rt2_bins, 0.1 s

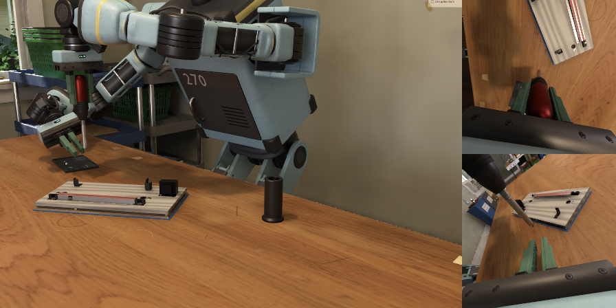R 483 -116 76, 2 90 -43, 95 -16 -29, 10. L 485 -69 220, 0 0 -100, 100 -7 0, 33. Base. Camera 1118 1070 409, -69 -67 -26, -69 72 0

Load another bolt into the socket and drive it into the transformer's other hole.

0 127 126 127 122 147 117 232 126 143 128 128 128 119 203 128 128 128
